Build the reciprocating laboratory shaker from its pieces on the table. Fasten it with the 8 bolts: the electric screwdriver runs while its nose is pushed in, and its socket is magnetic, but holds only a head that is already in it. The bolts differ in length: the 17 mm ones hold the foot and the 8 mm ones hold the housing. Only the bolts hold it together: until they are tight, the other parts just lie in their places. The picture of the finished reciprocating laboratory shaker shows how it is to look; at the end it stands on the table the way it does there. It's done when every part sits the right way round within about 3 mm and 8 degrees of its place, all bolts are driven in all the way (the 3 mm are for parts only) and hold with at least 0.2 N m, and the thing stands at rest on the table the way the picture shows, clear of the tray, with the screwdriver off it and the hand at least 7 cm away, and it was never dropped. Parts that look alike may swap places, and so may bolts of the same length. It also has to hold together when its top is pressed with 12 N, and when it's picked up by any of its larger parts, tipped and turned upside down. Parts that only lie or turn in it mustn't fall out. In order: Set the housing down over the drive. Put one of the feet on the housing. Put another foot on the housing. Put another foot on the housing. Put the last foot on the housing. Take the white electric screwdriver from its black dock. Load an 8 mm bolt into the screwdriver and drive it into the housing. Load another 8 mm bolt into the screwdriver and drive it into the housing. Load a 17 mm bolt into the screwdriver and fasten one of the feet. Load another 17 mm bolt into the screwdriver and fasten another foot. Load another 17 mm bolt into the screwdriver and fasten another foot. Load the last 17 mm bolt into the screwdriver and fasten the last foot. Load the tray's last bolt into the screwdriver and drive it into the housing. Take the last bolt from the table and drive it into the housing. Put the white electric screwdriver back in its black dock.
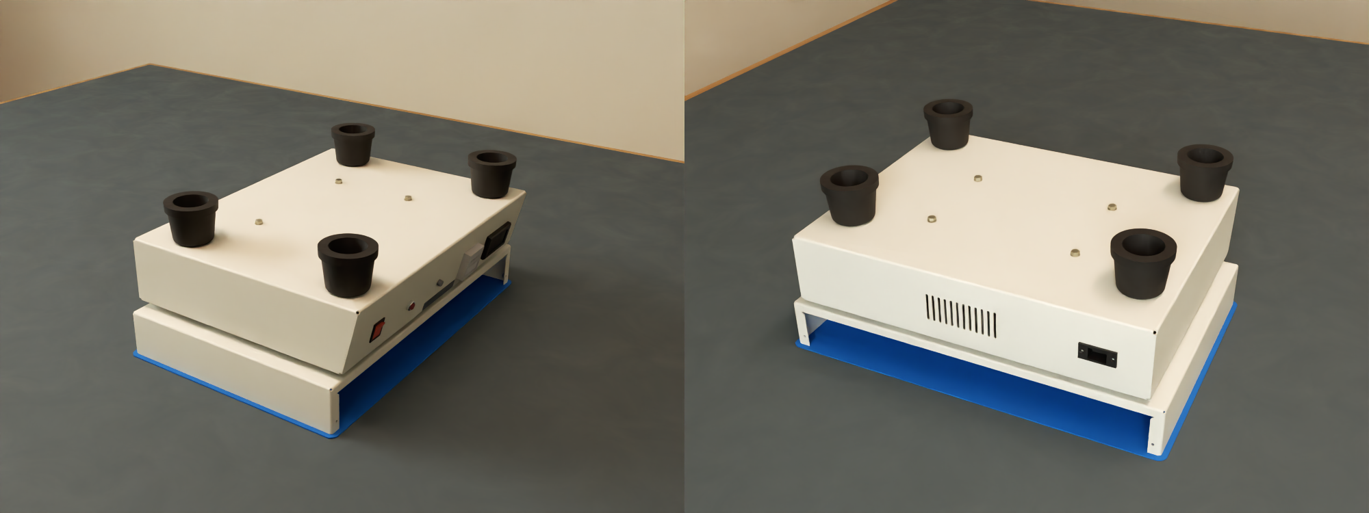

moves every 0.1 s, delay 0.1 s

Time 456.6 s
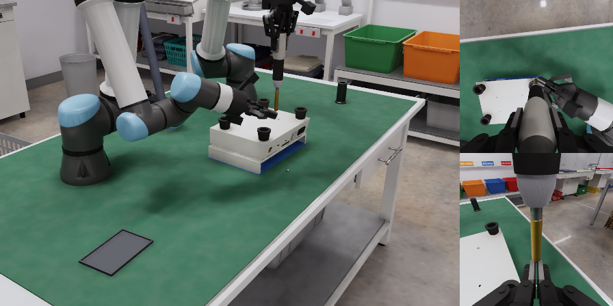C525 R533627588582540540544500410001 L535579589499600499442498418034

L501499500500455500500
L500499500500455499500
L500500500500461499500
L500500500500483499500
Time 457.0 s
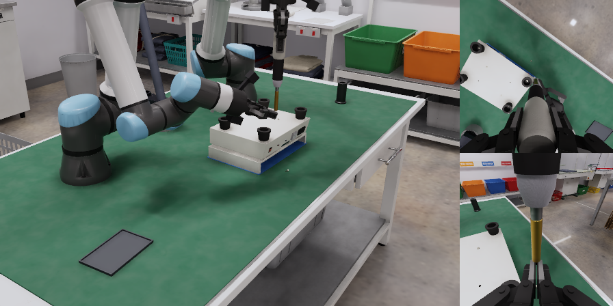C525 R533627588582540540544500410001 L535579589499600498508498400034

L501501500500500499500
L501502500500505499500
hold
L500501500500501499500
